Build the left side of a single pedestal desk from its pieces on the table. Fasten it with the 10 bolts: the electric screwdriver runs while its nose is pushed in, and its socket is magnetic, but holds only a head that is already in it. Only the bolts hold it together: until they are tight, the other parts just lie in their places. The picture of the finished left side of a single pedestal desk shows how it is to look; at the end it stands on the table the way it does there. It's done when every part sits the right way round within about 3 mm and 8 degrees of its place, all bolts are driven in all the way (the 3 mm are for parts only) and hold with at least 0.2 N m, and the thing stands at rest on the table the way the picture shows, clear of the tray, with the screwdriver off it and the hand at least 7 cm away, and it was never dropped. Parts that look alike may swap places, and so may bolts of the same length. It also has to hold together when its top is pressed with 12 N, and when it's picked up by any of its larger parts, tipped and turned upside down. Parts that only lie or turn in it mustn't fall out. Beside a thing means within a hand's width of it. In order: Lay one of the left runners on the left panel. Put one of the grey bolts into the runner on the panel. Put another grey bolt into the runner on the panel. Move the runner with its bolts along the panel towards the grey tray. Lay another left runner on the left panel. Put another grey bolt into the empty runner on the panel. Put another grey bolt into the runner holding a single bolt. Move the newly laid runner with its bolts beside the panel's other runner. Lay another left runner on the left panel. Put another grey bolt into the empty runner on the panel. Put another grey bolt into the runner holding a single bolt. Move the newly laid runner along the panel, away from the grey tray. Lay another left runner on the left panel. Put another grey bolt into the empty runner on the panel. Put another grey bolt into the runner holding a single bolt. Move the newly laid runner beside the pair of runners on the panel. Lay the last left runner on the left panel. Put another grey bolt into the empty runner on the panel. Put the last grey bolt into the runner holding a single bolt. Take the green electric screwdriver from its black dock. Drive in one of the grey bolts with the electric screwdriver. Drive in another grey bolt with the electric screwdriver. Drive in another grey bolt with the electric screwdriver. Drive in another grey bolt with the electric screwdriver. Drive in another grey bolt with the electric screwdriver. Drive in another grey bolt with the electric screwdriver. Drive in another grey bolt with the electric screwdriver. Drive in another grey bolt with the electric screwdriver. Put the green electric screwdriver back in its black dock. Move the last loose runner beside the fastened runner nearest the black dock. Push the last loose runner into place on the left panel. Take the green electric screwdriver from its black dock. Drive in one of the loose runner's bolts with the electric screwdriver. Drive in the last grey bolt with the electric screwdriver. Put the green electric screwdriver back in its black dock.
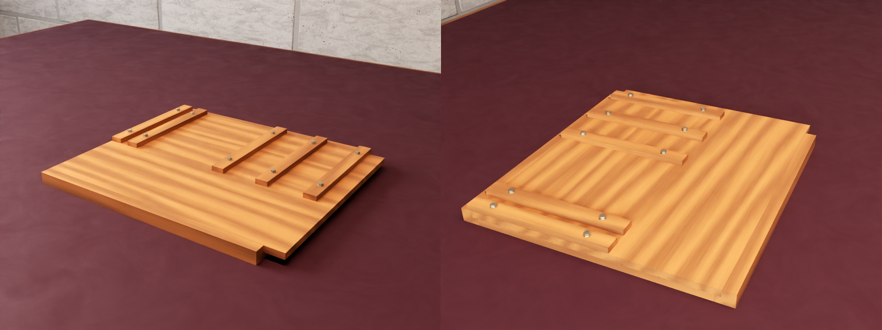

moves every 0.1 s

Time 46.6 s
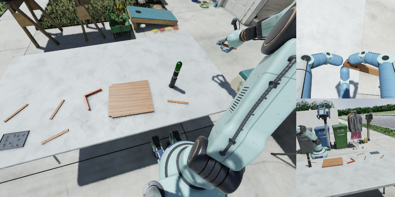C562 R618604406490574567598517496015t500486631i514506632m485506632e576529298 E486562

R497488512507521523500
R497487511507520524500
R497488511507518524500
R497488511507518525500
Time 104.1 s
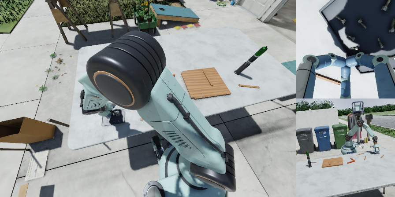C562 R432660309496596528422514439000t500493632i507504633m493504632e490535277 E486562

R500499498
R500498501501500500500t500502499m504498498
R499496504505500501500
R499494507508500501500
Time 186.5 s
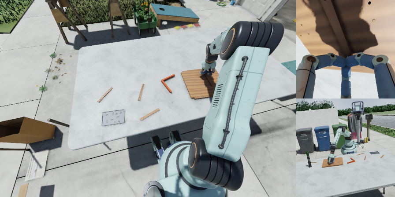C562 R616656391533593515423518561000t500492632i507504633m494505632e568547316 E486562

R500502500
R500502500
hold
hold
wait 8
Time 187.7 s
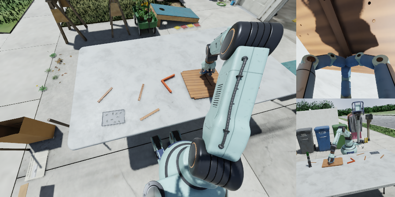C562 R616656391533593515423518561000t500492632i507504632m494505632e568547316 E486562

R500500500
R500499500
R500498500
Rm501499500
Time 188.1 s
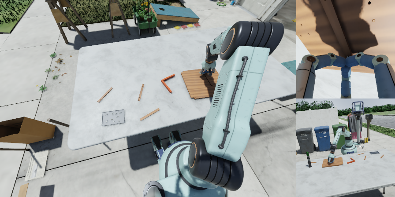C562 R616655391533593515423518561000t500492632i507504632m494505632e568547316 E486562

hold
R500500501
hold
R500500500
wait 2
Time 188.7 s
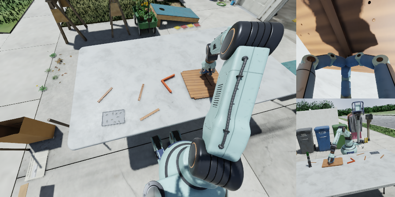C562 R616655391533593515423518561000t500492632i507504632m494505632e568547316 E486562

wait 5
R500501500
R500502500
R500502500
R500502500
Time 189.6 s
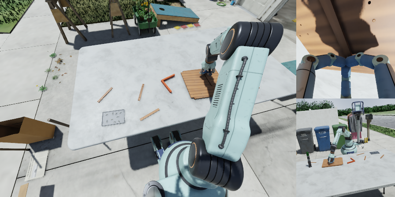C562 R616656391533593515423518561000t500492632i507504632m494505632e568547316 E486562

hold
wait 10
R500501500
R500502500t500501500i497498498
R500502500t500500499i501500500m501500500
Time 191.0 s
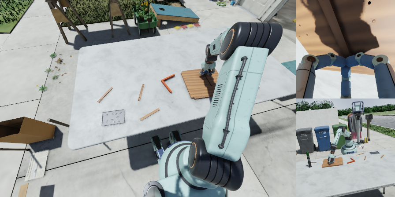C562 R616657391533593515423518561000t500492632i507504632m494505632e569547317 E486562

Rt500498500i502501500m498501500
Rt500496500i504502500m496502500
hold
Rt500497500i503502500
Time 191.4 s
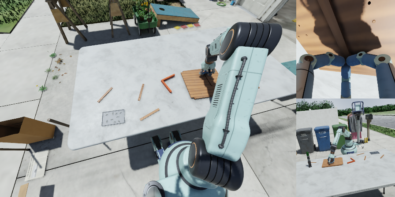C562 R616657391533593515423518561006t500489632i510505633m491506632e569548317 E486562

Rt500498501m498501501
hold
R500499500t500498500i501501500m498501500
R500496500t500498500
R500490500
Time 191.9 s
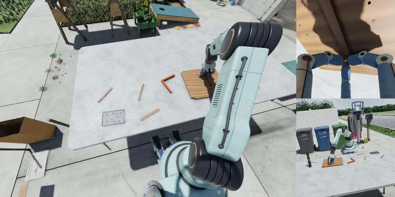C562 R616656391533593515422518561012t500486632i512507632m488507632e568547316 E486562

R500484500
R500485499
hold
R500499500
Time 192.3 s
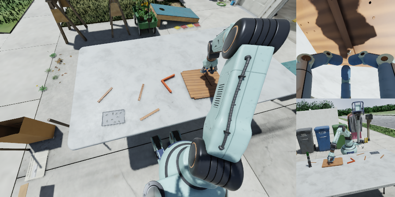C562 R616651391533593515423518561013t500485632i512507632m488508632e568544315 E486562

hold
hold
hold
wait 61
R496500498
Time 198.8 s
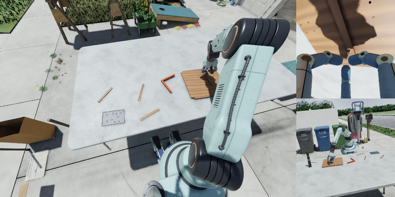C562 R616651391533593515423518561013t500485632i512507632m488508632e568544315 E486562

R491500496499499501500
R483500491499498501500
R474501486498497501500
R465501481498497502500
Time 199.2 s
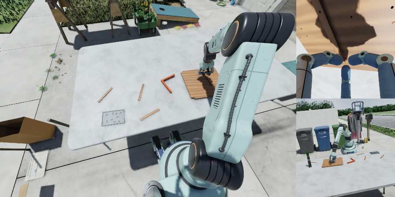C562 R606651386531594514420518558013t500485632i512507632m488508632e564541313 E486562

R459501478498496502500
R455501475497495502500
R453501475496495502500
R454501475496496503500
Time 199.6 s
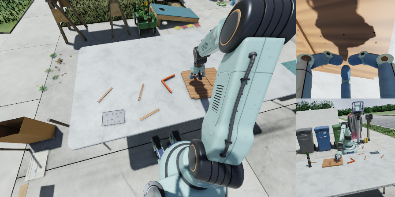C562 R586652375528595512416518551013t500485632i512507633m488508632e556533307 E486562

R454501476497496503500
R453501476497495503500
R453501476497495503500
R453501476497495503500
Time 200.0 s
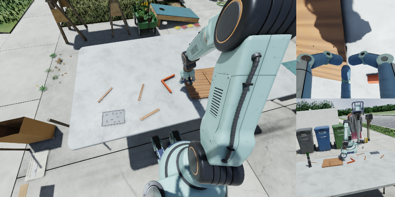C562 R566652364523597511412516544013t500485632i512507633m488508632e548527301 E486562

R453501476497495502500
R454501476497495502500
R454501475497495503500
R454501475497496503500
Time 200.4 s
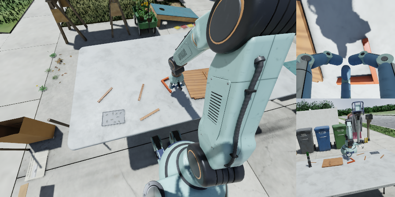C562 R545652353520598509408515537013t500485632i512507633m488508632e540523296 E486562

R454502476497496503500
R453502476498495503500
R453502475498495503500
R454502475497495503500
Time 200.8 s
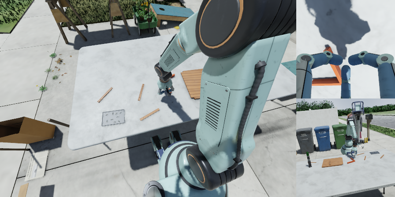C562 R525653342516598507405513530013t500485632i512507633m488508632e533521291 E486562

R454502475497495504500
R454502475497495504500
R454502476498495503500
R453501475498495503500
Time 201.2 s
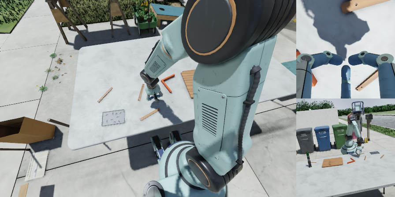C562 R504654331512599506403511522013t500485632i512507633m488508632e526520288 E486562

R454501475498495503500
R454501475498495503500
R453501476497495504500
R453502476497495504500
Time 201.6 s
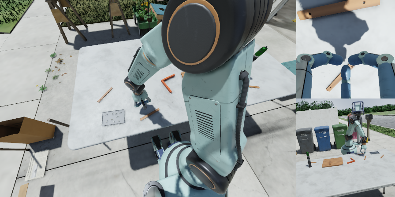C562 R484654320508600503401507514013t500485632i512507633m488508632e519521285 E486562

R454501476498495503500
R453501476498495503500
R452502476498495504500
R453502476498495504500
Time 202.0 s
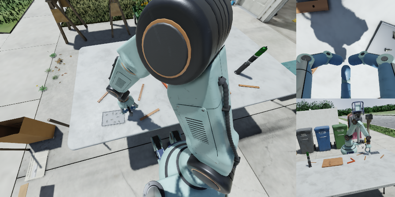C562 R463655309504600502400504506013t500485632i512507633m488508632e509524282 E486562

R456502477498496503500
R461502479499496503500
R468503483499496503500
R479503489
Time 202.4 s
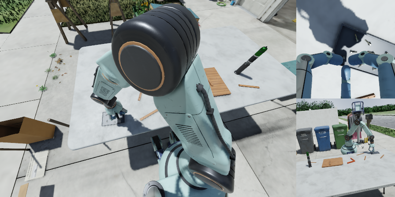C562 R448656301501600500400501500013t500485632i512507633m488508632e501527280 E486562

R489503494
R496502498
hold
hold
R500500500
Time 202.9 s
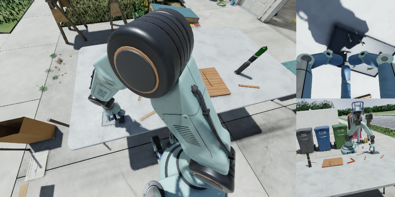C562 R446657300500600500400500500013t500485632i512507633m488508632e499528279 E486562

hold
R500500500500499500500
hold
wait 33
R500501500
